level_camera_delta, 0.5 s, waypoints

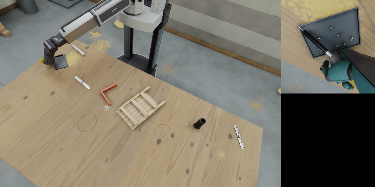R -687 906 878, -83 37 42, 23 91 -35, 0, tips 36 65 102, 19 31 74, 5 29 74, -9 26 68, -20 27 68. Base. Camera 943, 6 84 54, 100 -7 0

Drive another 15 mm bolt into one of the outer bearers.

R497438493500500499500t498503498i500499493m500500500r500502491l503500485
